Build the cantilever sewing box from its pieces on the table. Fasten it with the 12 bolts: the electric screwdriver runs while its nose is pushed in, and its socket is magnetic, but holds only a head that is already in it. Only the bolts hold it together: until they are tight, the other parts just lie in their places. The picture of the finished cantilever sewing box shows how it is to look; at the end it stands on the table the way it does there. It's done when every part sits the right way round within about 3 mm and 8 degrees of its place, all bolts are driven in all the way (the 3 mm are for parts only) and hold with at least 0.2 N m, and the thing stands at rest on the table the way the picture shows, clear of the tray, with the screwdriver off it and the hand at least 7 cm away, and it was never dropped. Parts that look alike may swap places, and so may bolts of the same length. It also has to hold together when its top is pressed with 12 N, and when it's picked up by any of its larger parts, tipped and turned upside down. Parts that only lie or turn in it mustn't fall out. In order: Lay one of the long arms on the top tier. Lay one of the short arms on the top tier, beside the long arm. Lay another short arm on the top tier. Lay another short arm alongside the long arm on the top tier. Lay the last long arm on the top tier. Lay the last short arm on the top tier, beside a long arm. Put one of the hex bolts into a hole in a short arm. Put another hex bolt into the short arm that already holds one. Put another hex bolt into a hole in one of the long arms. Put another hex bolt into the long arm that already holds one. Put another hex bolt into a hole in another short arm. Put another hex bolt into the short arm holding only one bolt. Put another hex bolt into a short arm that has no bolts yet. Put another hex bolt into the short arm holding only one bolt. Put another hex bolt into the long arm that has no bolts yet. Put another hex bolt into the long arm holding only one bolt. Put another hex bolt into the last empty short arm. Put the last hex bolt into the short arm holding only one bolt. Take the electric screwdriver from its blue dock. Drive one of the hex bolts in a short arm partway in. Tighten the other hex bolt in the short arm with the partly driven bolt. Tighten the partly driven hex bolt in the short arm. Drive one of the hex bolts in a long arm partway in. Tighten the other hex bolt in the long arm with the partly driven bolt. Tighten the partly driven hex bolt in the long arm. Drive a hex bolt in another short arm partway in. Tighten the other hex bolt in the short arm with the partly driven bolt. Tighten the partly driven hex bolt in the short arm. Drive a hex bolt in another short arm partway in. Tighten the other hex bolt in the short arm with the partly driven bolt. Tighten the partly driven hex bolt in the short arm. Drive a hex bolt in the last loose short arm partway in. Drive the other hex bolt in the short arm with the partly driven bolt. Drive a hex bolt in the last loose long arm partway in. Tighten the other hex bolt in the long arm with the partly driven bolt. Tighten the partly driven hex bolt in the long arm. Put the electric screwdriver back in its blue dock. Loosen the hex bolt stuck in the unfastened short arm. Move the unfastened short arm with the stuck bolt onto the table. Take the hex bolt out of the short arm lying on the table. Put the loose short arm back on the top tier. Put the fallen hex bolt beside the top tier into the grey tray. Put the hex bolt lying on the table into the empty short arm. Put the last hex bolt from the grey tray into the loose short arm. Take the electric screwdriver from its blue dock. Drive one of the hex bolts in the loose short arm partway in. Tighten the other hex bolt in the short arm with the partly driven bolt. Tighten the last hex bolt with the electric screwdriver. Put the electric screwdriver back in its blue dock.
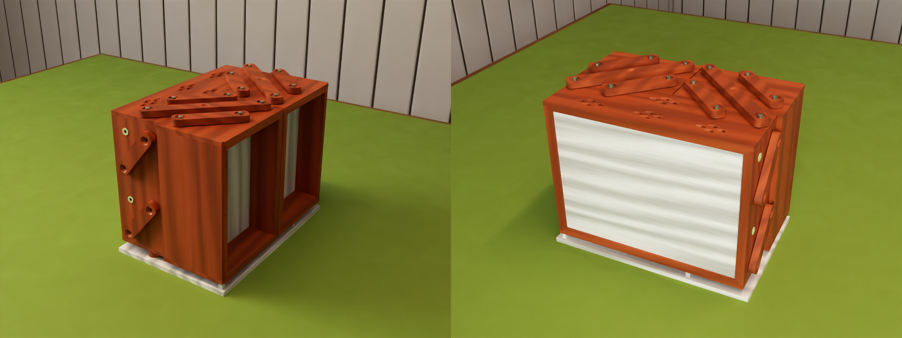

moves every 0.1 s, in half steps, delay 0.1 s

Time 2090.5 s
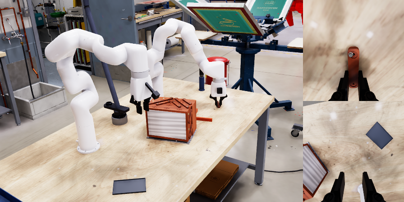C523 R478651580499600499428499431034e386587633 L597723745500600495600500497017e520593752

hold
hold
hold
hold
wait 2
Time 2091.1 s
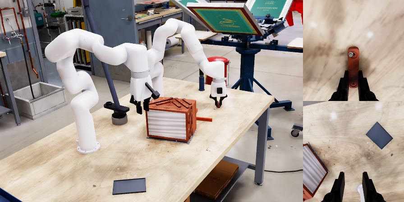C523 R478651580499600499428499431034e386587633 L597723745500600495600500497017e520593752

hold
hold
L500500500500500500514
L500500500500500500507
hold
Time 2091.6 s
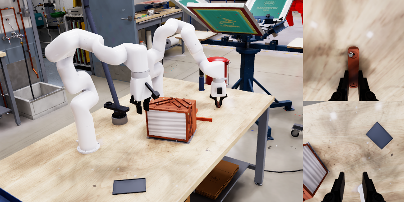C523 R478651580499600499428499431034e386587633 L597723745500600495600500497017e520593752

hold
hold
L500496500
L500490500
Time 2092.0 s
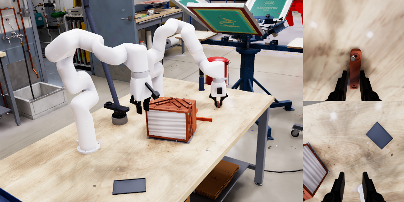C523 R478651580499600499428499431034e386587633 L597723745500600495600500497024e520593752

L500486500
L498486500
L498488504
L501486510502500500500
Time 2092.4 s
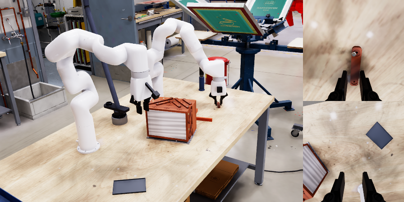C523 R478651580499600499428499431034e386587633 L597721745500600495600500497024e518592753

L502488518
L502490524504500500506
L501494530
L499496528504500500500
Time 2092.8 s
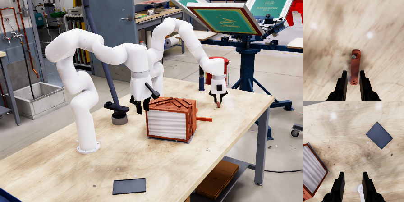C523 R478651580499600499428499431034e386587633 L597719748500600497600500497024e517591755

L501496530
L500496526504500502500
L502498520
L501498508502500500500
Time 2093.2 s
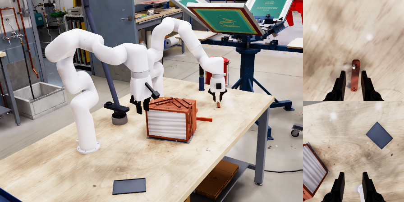C523 R478651580499600499428499431034e386587633 L597718754500600499600500497030e516591756

L500500504
hold
hold
hold
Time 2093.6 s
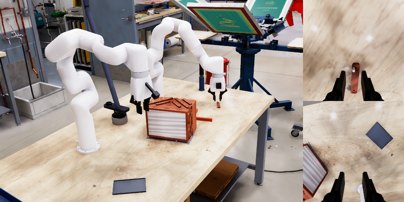C523 R478651580499600499428499431034e386587633 L597718755500600500600500497030e516591756

hold
hold
hold
hold
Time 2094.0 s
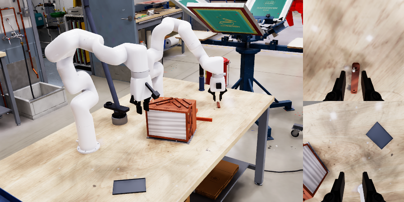C523 R478651580499600499428499431034e386587633 L597718755500600500600500497030e516591756

hold
hold
hold
hold
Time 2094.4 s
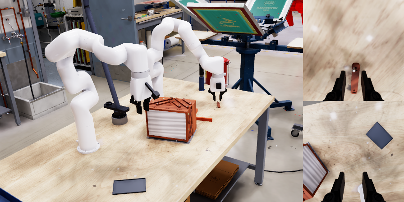C523 R478651580499600499428499431034e386587633 L597718755500600500600500497030e516591756

hold
hold
hold
hold
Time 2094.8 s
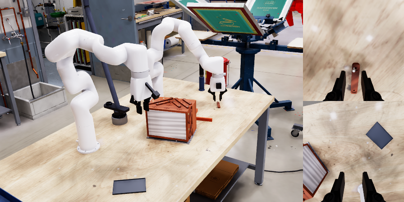C523 R478651580499600499428499431034e386587633 L597718755500600500600500497030e516591756

hold
hold
hold
hold
